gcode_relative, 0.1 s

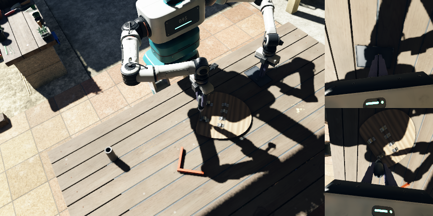R 459 -111 179, 0 0 -100, 100 -1 0, 31. L 420 360 31, 1 -3 -100, 98 20 1, 2. Base. Camera 1113 -584 1287, -54 21 -81, 51 85 -12

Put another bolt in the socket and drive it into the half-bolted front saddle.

T1 G91 G1 X0.0 Y0.0 Z-1.1 A0.0 B0.0 C0.0 S21.8
T2 G91 G1 X1.6 Y-11.3 Z11.1 A0.6 B-0.1 C-8.5 S0.0
